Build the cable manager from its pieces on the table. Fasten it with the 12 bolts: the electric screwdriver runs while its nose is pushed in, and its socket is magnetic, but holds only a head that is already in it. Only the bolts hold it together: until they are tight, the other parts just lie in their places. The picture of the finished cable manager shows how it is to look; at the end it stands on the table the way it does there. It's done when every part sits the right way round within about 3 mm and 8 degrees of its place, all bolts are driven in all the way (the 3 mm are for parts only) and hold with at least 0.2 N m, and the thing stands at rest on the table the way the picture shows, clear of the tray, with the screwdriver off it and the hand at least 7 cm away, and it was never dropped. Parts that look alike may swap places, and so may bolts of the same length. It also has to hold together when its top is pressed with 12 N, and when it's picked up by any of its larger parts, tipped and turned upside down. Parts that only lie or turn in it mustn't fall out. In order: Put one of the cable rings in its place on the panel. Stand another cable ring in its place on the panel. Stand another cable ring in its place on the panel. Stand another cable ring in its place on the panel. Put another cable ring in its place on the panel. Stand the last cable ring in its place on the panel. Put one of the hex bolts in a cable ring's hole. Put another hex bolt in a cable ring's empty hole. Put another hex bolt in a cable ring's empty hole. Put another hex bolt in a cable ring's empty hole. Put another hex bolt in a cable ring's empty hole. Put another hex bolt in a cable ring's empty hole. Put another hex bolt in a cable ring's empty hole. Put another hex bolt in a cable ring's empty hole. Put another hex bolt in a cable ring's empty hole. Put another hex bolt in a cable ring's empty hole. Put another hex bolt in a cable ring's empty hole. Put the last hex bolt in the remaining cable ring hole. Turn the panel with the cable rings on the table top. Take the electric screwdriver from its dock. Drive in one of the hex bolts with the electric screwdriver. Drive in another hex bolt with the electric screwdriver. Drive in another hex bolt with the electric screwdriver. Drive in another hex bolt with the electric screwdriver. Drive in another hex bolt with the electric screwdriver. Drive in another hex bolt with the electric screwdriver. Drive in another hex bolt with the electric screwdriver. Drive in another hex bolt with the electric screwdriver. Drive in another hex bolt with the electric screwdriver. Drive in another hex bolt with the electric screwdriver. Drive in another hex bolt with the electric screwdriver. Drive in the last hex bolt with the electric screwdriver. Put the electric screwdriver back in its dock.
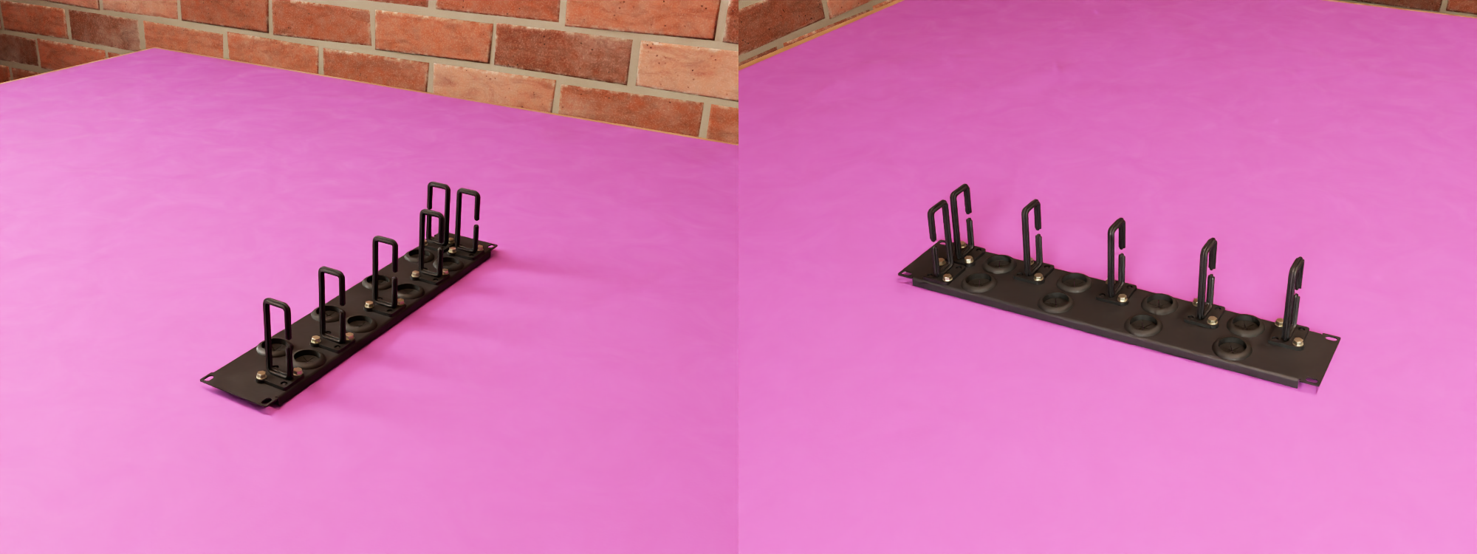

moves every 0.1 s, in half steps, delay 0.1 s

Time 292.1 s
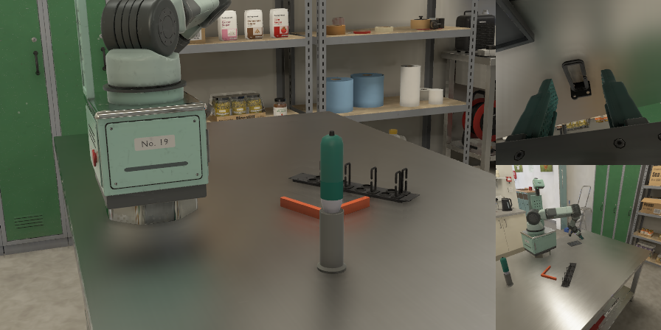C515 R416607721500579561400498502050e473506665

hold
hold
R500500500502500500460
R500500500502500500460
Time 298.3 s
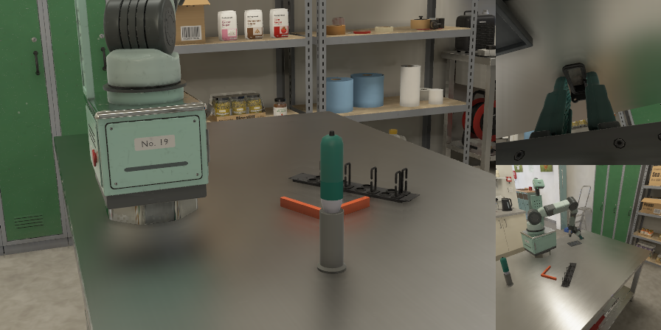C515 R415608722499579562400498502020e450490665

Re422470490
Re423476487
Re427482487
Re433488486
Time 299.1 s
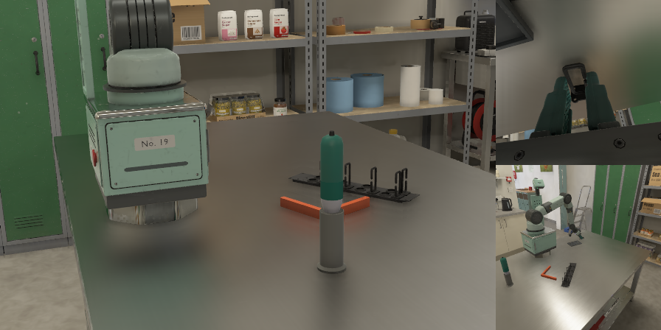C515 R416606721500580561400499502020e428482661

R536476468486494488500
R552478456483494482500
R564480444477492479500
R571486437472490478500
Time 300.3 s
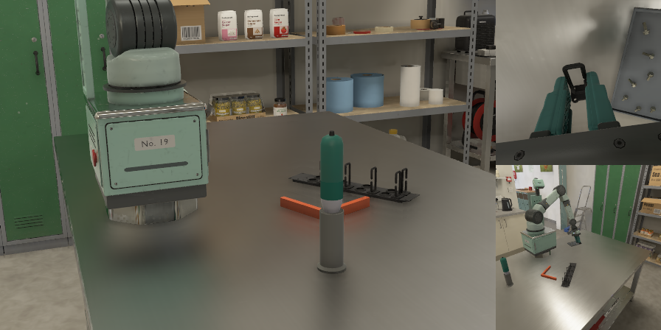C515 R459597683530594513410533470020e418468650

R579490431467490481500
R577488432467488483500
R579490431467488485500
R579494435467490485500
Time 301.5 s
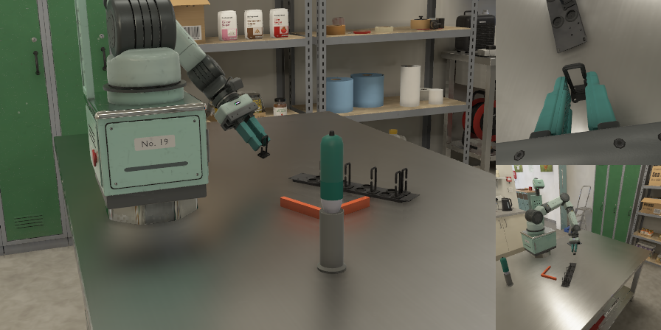C515 R507592643559570460430519431020e421487660

R569496437464494491500
R566504441469496493500e519578521
R555516451473496494500
R539526464479496495500
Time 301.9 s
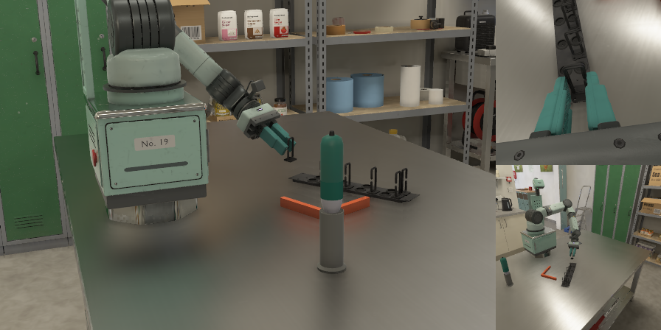C515 R523593629565553445434503425020e426505666

R523530480487498496500
R512532488494498499500
R506526497
R500518500500500500500
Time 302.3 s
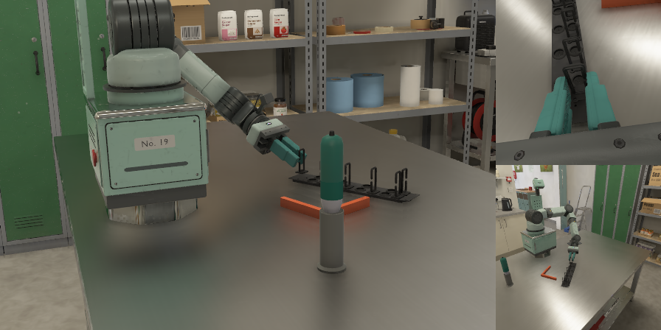C515 R527599626566549443435499424020e429515667

R498510502
hold
hold
hold
hold
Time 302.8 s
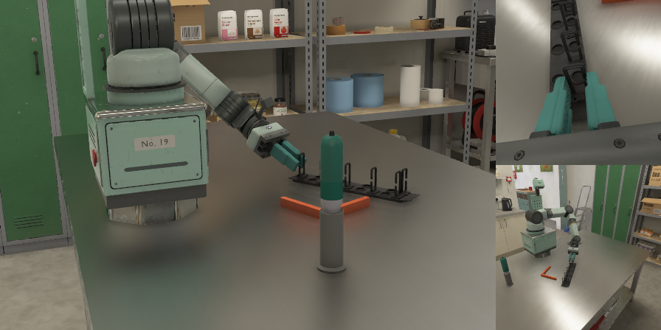C515 R527601626566549443435500424020e429516667

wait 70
R500502500
R502506502
R502508502
R500508502
R500506502
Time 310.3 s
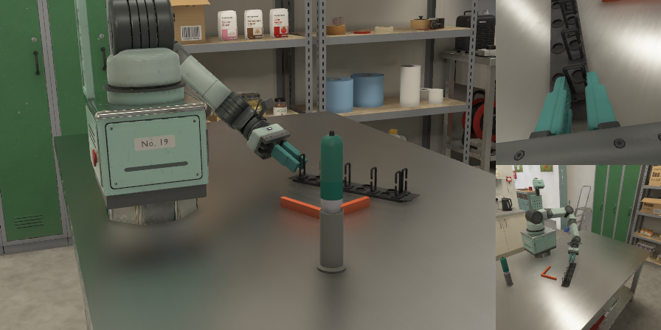C515 R527602626566549443435500424020e429517667

R500504500
R500504498
R500506498
hold
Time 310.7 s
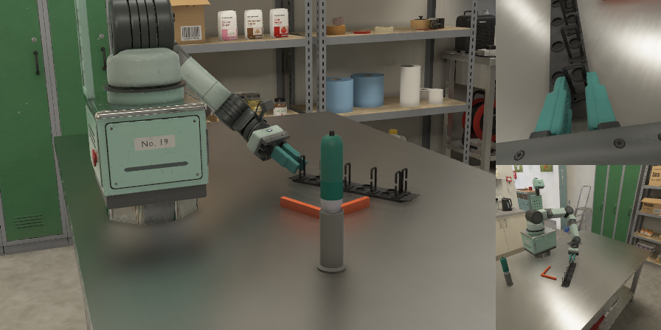C515 R527602626567548443435500424020e429518667

hold
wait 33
R500506500502500502514
R500506500502500502512
hold
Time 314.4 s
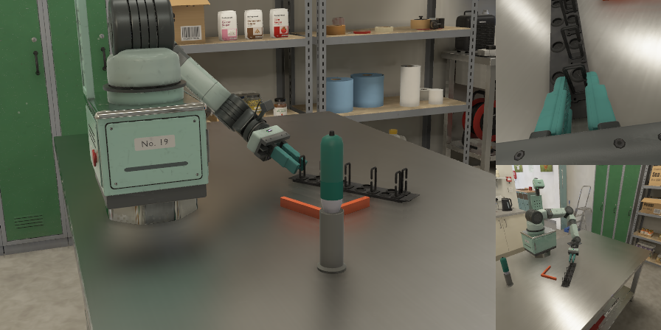C515 R527602626567548443435500424021e429518667

hold
hold
hold
hold
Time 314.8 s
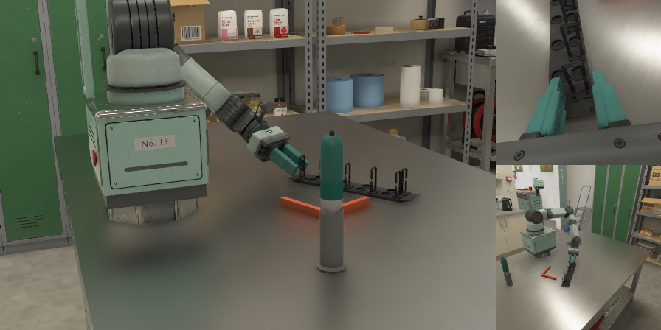C515 R527603626566549443435500424032e429518667

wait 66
R498498500
R496494503
R489488508501500504500
R478482513503500510479
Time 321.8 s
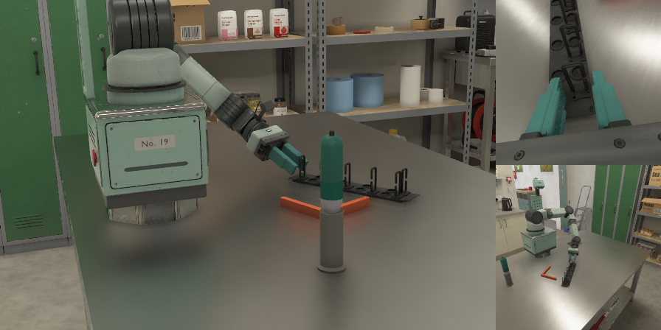C515 R526602627566550443435500424032e429516667

R463480522507500521500
R448480528509500531500
R431488537512498541500
R417502541515498548500
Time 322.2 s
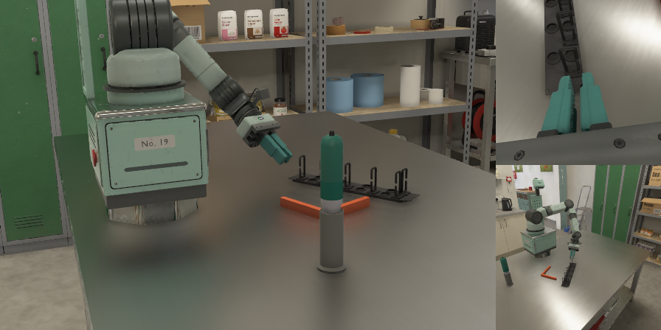C515 R515598633554566448437491423011e434494666

R412508544518498554500
R406506547521496558500
R404504547523494559500
R406502547523494557500
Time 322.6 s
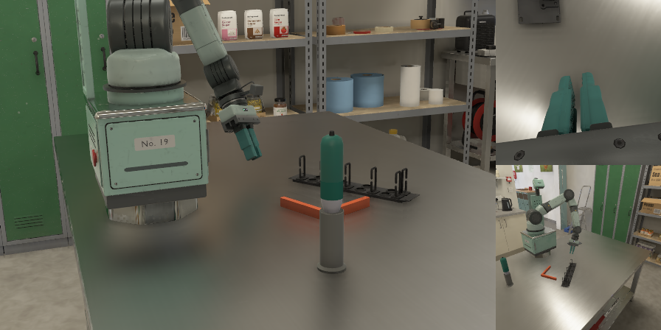C515 R495599643523589461446478419011e453471657

R406502545523494555500
R404502547525494557500
R404502547527494557500
R406504549529494556500
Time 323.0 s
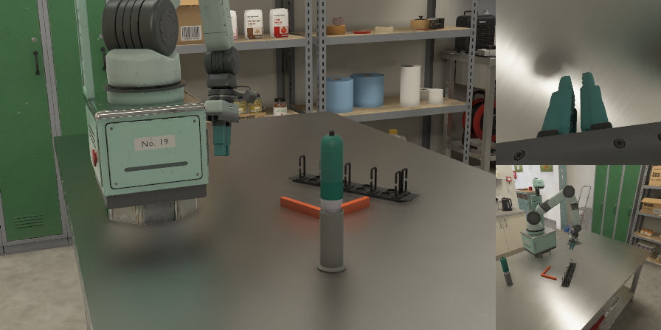C515 R477599651492597475458474413011e471464649

R406506549529494556500e625538455
R406504549528494554500
R406502547530494554500
R408502546533496556500
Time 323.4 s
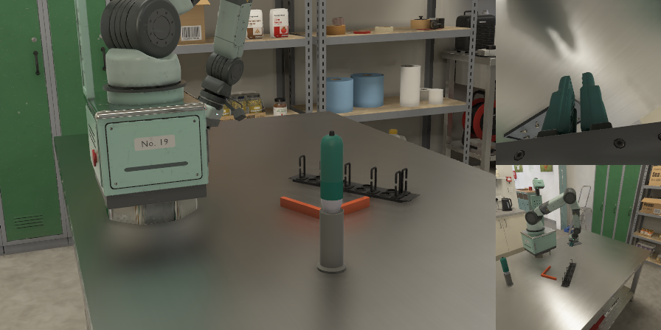C515 R455600662451587495475481405011e502474638

R414504543532498552500
R415508541532498548500
R428510535528500540500
R446510528521500533500
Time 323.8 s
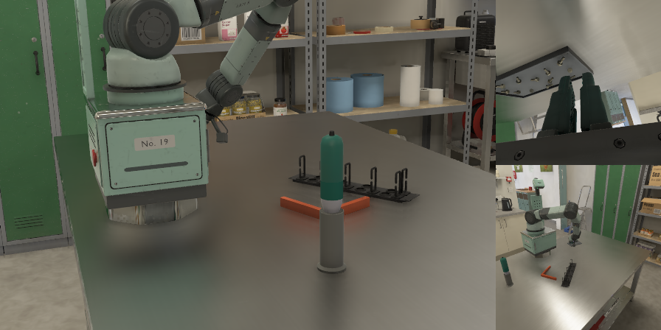C515 R438601671425565511481495402011e521501629

R465508520515500522500
R479508509508500513500
R490506503503502506500
R496504501
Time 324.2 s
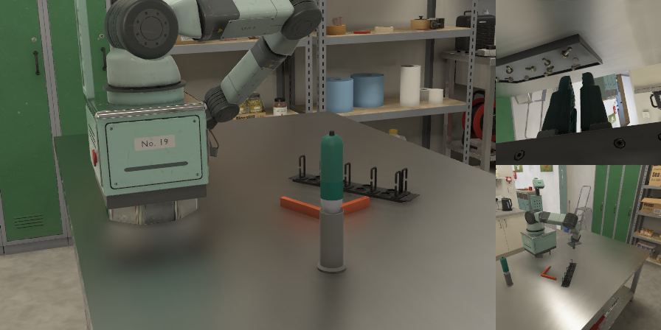C515 R433603674419556515481500402011e524513626

hold
hold
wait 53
R500506500
R500512498500502500500
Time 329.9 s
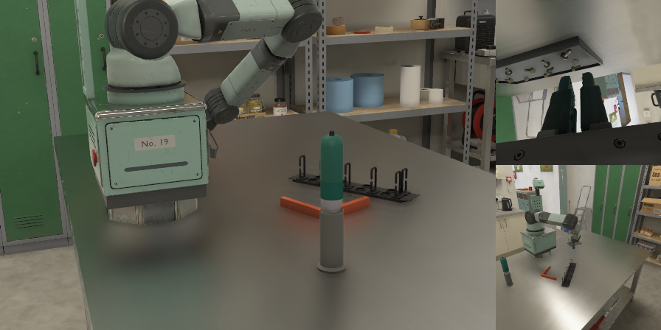C515 R433603674419556516481500402011e524514626

R500514498
R500514500500502500500
R500512500
R500508498
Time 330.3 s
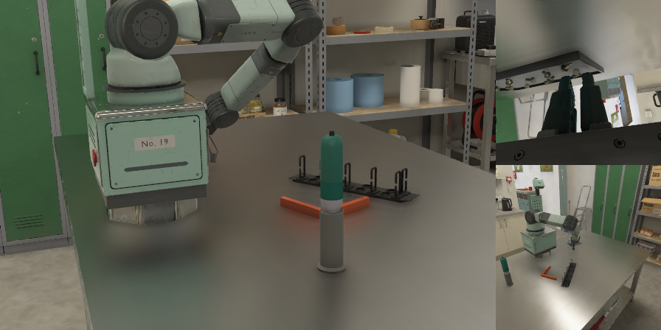C515 R432606673419556517480500402011e525516626

R500504500
hold
hold
R500500500500500500488
hold
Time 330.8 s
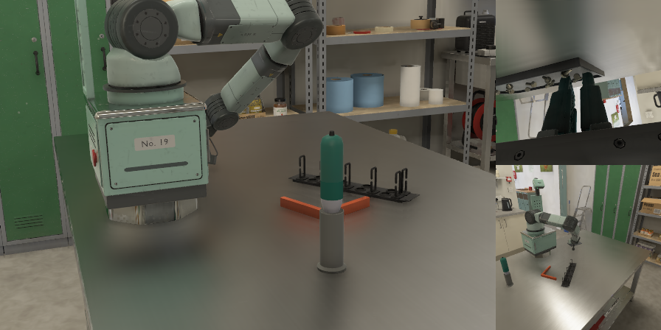C515 R432607673419556517480500402011e525517626

hold
hold
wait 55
R502496500
R506492497498500498500
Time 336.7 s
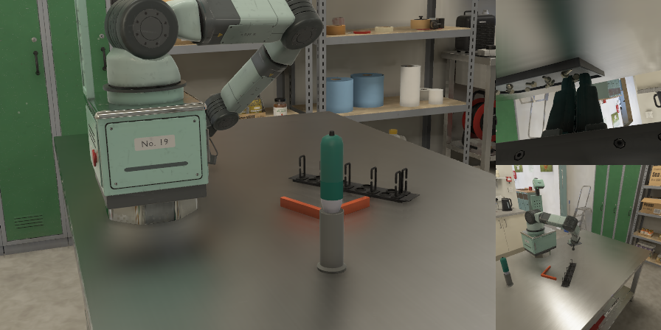C515 R432607673419556517480500402006e525517626

R519490491495502495500
R532488483494504489500
R549486474489504483500
R562486468487504480500
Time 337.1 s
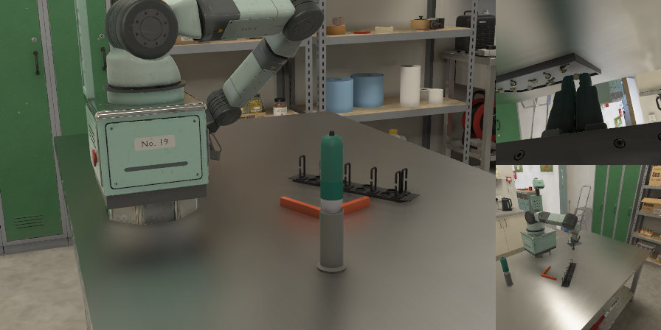C515 R436605671422560516478498402006e525511625

R579490462484506474500
R589494458481508470500
R595496459481510470500
R595498461481510470500
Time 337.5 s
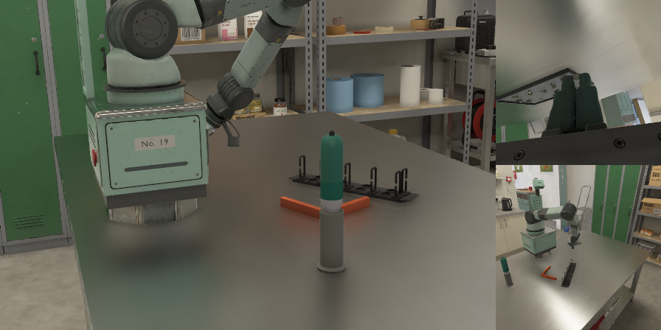C515 R455602663437576512471491405006e521487622

R593500460481510468500
R591500458483510468500e452428515
R591496458485512468500
R588494456485512468500
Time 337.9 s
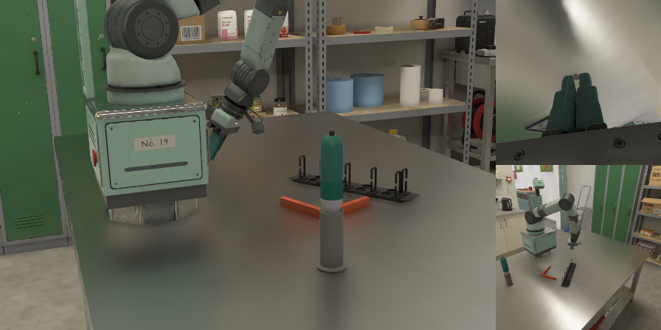C515 R472602655453588506462487408006e515475623

R586498455485512468500
R590500454487512468500
R594500455487512468500
R595498457487512468500
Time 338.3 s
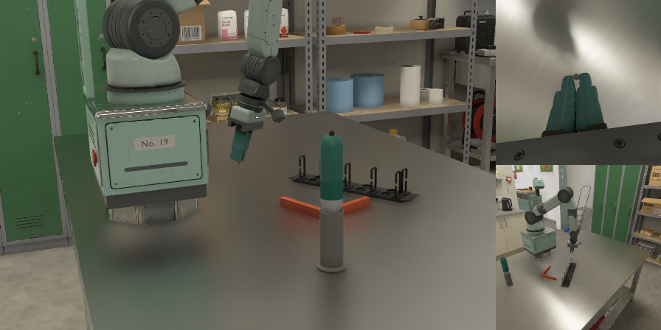C515 R492601645475597501451488414006e506465626

R597496457489512467500
R593498458489512467500
R585504463491512469500
R570508469492510475500
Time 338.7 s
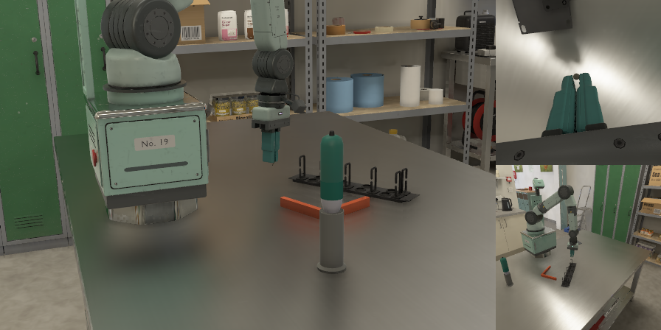C515 R514601635501600493440495421006e498463632

R551514476495506483500
R538518484496504486500
R521516493
R510514497
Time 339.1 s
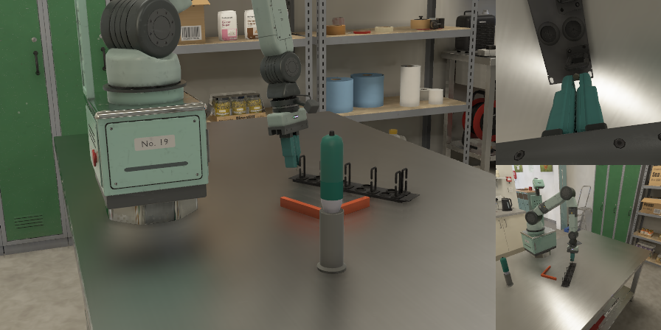C515 R524603631512599490436500423006e497466636

hold
hold
hold
hold
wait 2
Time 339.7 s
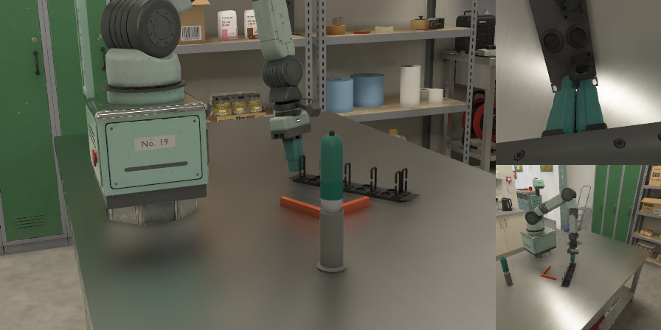C515 R525605631513599489436500424006e498468637

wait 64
R502502498
R504506497
R504510497
hold
R500504500
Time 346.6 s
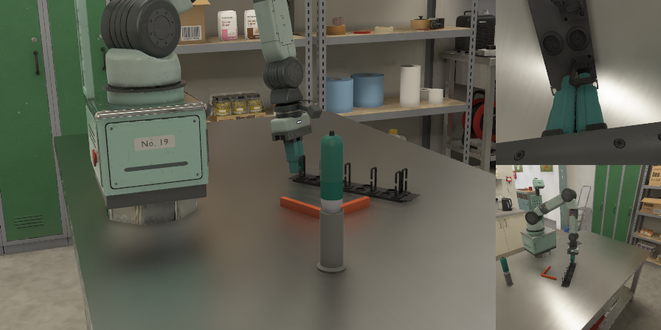C515 R525606630513599489436500424006e499469637

hold
R502502500
hold
hold
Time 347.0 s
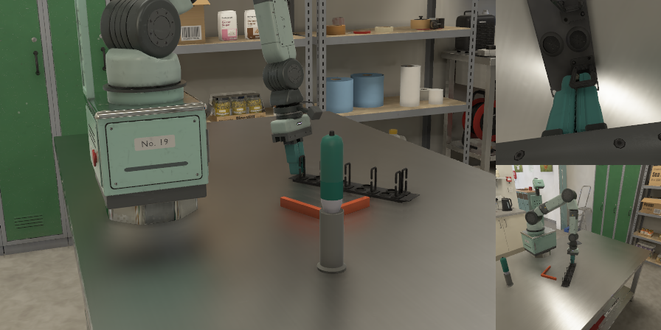C515 R526607630513599489436500424006e499469637

R500502500
hold
R502500498
R502500498
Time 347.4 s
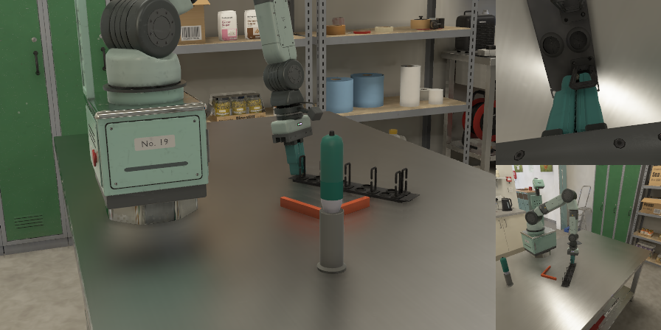C515 R526607630513599489436500423006e499470637

hold
R502500500
hold
R500502500
hold
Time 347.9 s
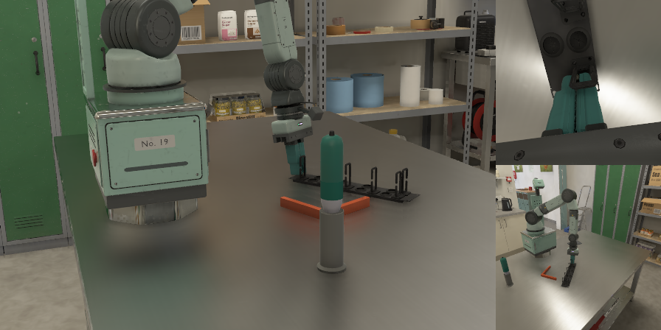C515 R526607630512599489436500424006e500469636

R498502500
hold
hold
hold
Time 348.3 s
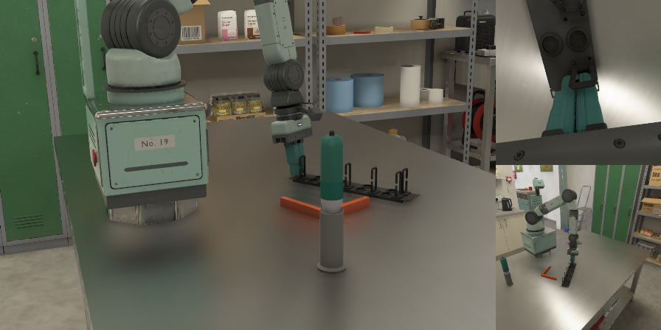C515 R526607630513599489436500424006e499470637

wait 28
R500500500500500500514
R500500500500500500505
hold
hold
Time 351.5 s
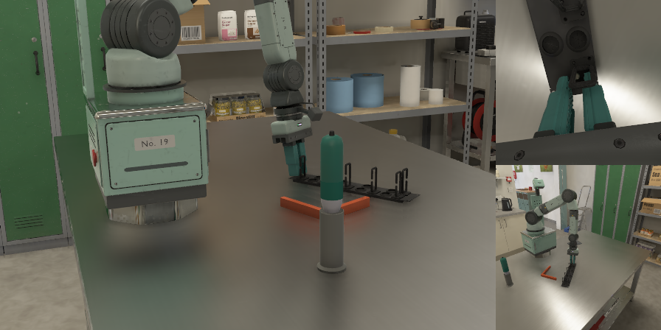C515 R526607630513599489436500423011e499470637

hold
hold
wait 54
R500498500
R498494502
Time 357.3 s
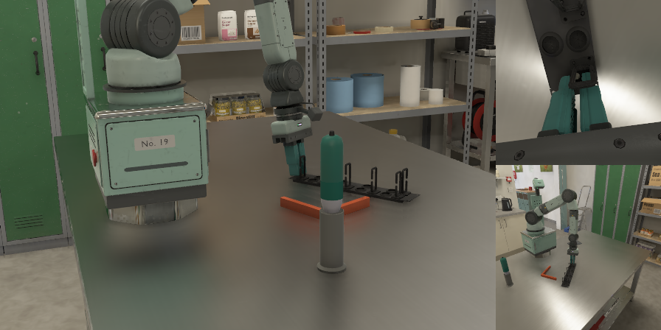C515 R526607630513599489436500424011e499470637

R496490503
R493478505
R487466510504502499500
R475462520508506501500
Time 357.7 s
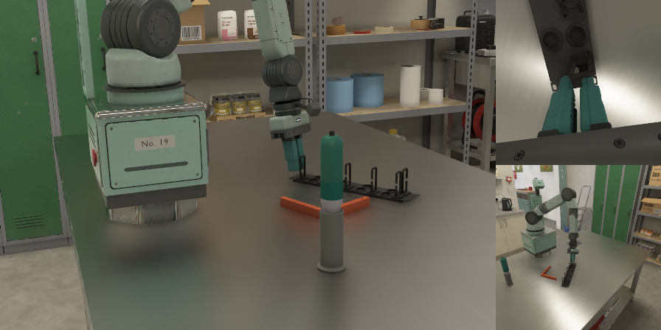C515 R524602631513599490435501424011e496465636

R460464530512508502504
R443470537519512503500
R430476543525516502500
R427486552529520504497
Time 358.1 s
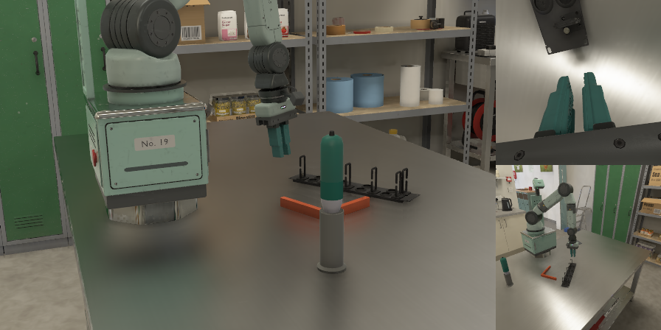C515 R513596639511599502429510431015e493457631

R426494562531520507500
R429500567532520509500e531506477
R432502573530520510500
R435502577530520510500e530524497
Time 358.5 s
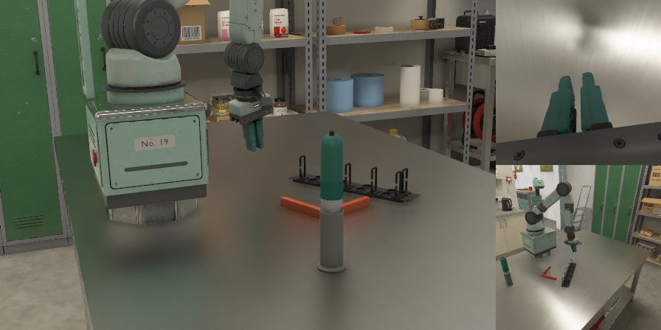C515 R497595653508597523418519446012e497458628

R433500579530518510500
R430500575530518512500
R426502570530518514500e530546514
R422502562528518514500
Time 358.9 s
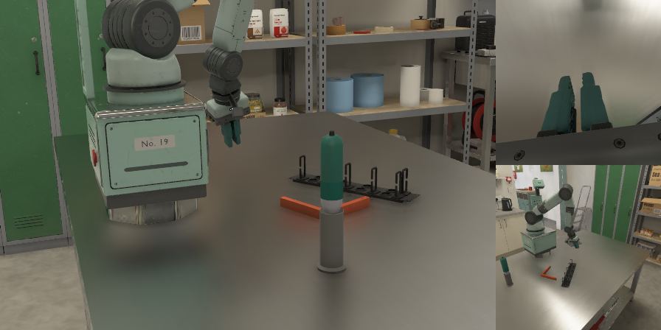C515 R484595667505592540411523460012e500462629

R420500557528516514500e524560525
R414498547531516516500
R413496538529516516500
R408500536529516518500
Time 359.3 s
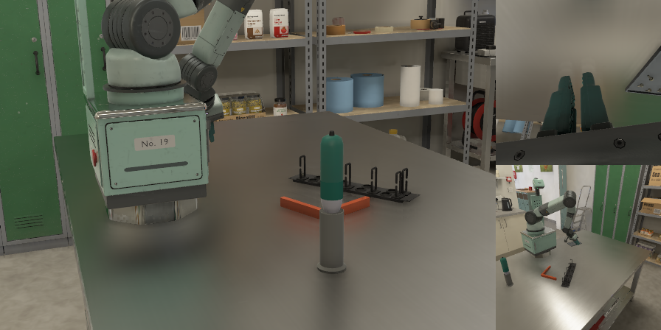C515 R467595678502582558405519477012e505475635

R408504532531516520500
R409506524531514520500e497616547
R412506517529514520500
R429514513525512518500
